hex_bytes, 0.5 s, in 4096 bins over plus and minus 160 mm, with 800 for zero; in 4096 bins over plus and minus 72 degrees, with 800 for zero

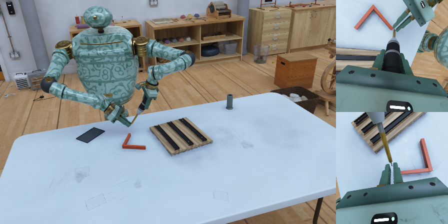R -273 808 1445, 72 69 -6, -9 1 -100, 9. L -164 685 1439, -35 92 16, -34 -29 89, 37. Base. Camera 893, -2 46 89, 100 5 0

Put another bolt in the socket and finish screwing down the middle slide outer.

8D5A1479983374058BD4D6968656888277956F8C0A800800800
